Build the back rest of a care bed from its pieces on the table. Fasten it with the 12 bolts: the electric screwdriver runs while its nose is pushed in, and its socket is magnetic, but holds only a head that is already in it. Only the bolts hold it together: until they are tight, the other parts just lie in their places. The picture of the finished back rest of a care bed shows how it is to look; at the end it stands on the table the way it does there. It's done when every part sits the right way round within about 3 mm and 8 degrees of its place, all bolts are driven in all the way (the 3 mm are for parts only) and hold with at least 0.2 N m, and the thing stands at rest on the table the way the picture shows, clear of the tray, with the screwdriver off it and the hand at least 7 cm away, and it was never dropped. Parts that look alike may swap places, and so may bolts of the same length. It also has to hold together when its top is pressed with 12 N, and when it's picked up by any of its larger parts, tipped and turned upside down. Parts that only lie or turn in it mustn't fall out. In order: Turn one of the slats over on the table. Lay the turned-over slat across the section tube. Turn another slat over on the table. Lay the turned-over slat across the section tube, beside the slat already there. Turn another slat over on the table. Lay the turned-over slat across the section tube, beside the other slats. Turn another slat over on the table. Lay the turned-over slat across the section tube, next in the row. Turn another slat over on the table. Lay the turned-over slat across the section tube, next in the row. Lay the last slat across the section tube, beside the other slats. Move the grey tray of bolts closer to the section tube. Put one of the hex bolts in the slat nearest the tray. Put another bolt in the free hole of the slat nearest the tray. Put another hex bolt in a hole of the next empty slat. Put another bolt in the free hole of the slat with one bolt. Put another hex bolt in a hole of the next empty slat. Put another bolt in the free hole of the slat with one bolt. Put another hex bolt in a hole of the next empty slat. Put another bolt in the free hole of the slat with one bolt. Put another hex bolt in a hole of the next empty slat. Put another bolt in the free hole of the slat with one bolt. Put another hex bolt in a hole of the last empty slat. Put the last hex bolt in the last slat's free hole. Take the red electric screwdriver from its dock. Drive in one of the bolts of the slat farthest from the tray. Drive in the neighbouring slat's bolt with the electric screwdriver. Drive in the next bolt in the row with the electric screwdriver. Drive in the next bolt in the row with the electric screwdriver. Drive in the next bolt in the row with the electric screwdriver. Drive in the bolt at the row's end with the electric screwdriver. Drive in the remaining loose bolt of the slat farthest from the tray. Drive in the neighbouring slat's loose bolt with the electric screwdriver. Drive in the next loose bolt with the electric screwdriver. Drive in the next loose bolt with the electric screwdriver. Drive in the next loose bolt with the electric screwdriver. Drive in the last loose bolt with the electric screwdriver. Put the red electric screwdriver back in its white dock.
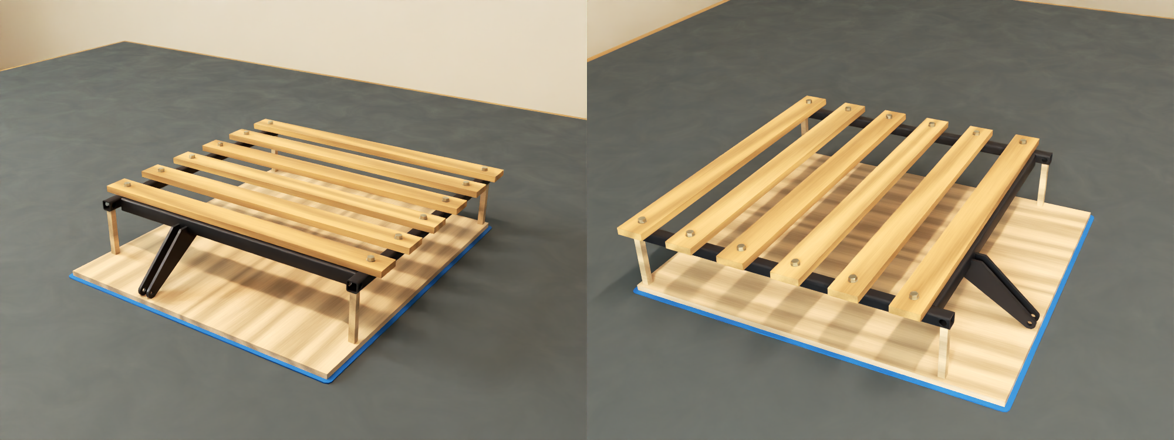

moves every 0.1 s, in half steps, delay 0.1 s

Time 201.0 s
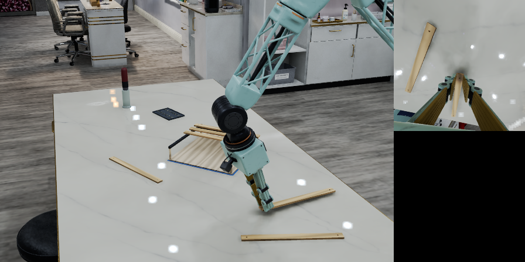C522 R550685560533593517455500589022e589512545

R507422505486494524500
R509418504485492527500
R510418501483490527500
R508420502480486527500
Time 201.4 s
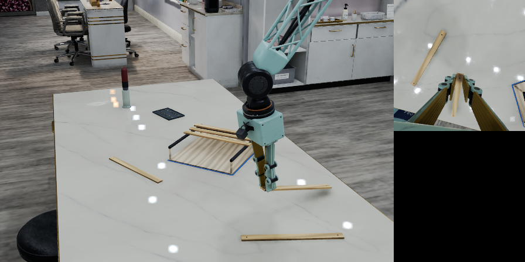C522 R552668561513599508451499587022e611494550

R507420505480486527500
R508422507480486527500
R513428507479486525500
R513436507478488523500
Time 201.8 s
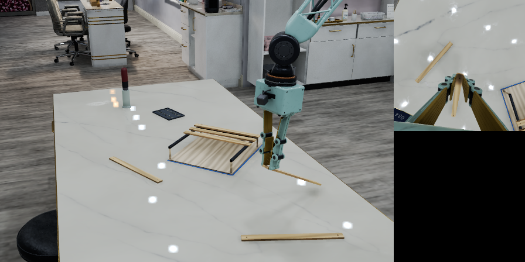C522 R554650562491599495441499581022e637480554

R510446506478488521500
R508452507479488520500
R508456511479488520500
R510456515479486520500
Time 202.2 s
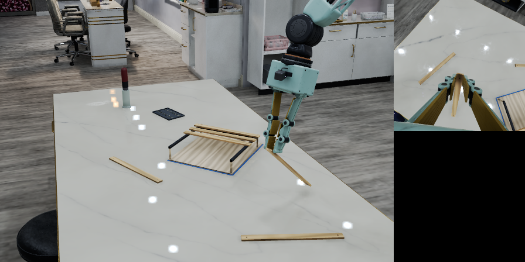C522 R557638563475595479434500575022e655473558

R509458516476486522500
R509460513476486522500
R508464514474486523500
R505468513473484522500
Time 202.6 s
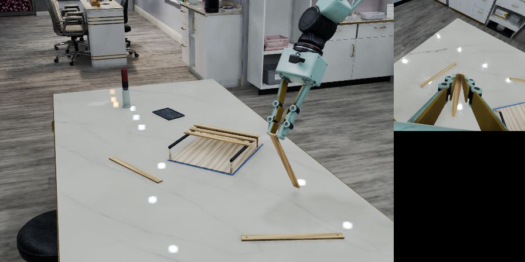C522 R559629567462584461427499568022e663472564

R506476515470484521500
R504482516470484521500
R505484518469484519500
R505488518469484519500
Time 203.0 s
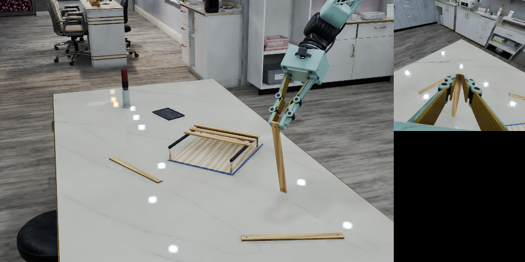C522 R560623570455567441420499560022e660474575

R503494521469484519500
R502502524467484518500
R502510524466482517500
R504516523466482517500
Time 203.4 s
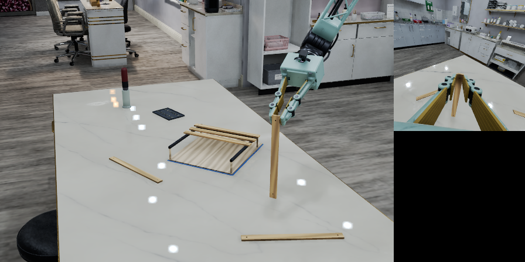C522 R561622575454546424414499551022e649482593

R503524519467484514500
R505530518467488514500
R505538518468490513500
R506542519470494512500
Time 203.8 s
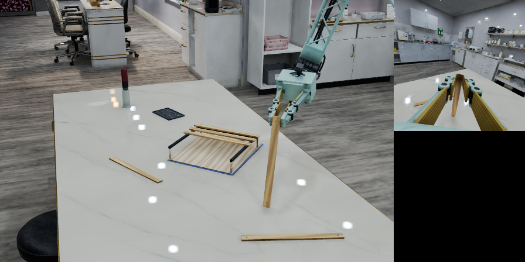C522 R561626580458522412410499543022e633499616

R507542521475496509500
R513540525485498506500
R519536531502498499500
R520530537519498489500
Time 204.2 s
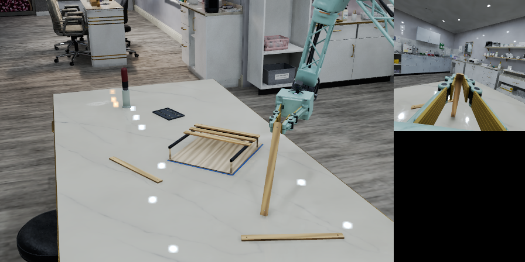C522 R564635586459504409409499541022e622518634

R517528534534498483500
R514528533541498482500
R514530533541500482500
R514530533541500482500
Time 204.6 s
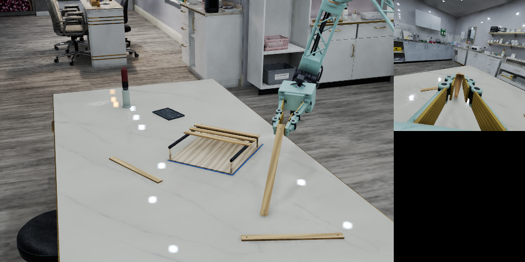C522 R568640595461527412408499540022e630511633

R517528534541500482500
R514530533541500482500
R512530534541500482500
R514530533540500481500
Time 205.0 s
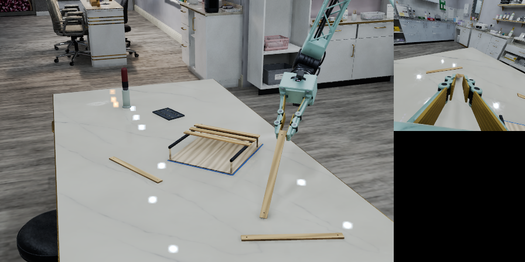C522 R571647602466553422408499540022e638501624

R515534531541500482500
R514538529541500482500
R513540527541500482500
R510540526541500482500
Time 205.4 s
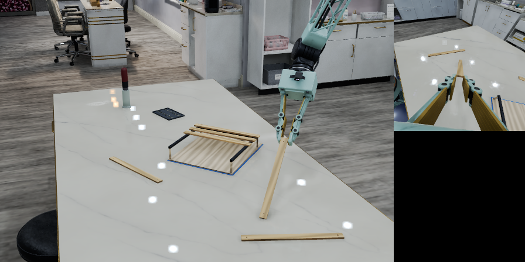C522 R574655609473574439408500540022e641494614

R509544525541500482500
R510548522541500482500
R509554520541500482500
R506562519542500481500
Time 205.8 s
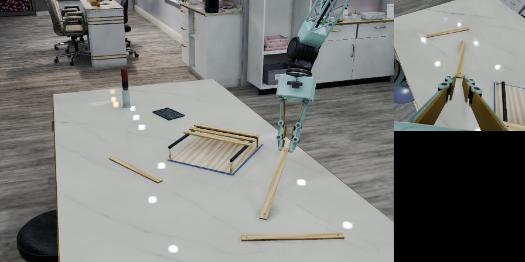C522 R576665614483590460409500540022e639491605

R504564516541500482500
R501562511538500486500
R499556507533498489500
R499550503526500490500
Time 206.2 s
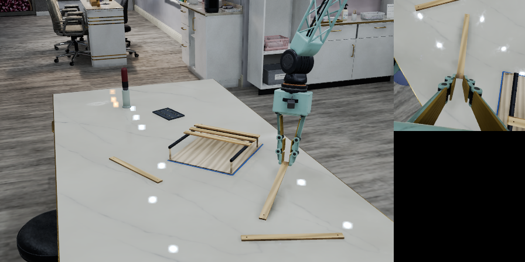C522 R577679618493598484408501540022e631492599

R498540501521500493500
R497532499516500496500
R500526500511500496500
R500524500508500498500
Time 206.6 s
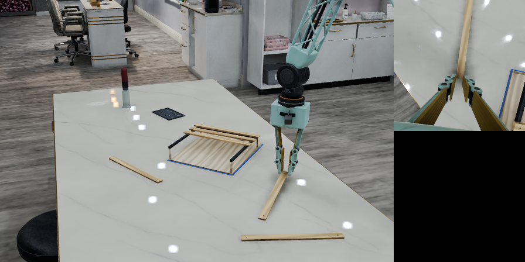C522 R577688618498600496409500540022e622496595

R500518500505500497500
R499508503
R499502503
hold
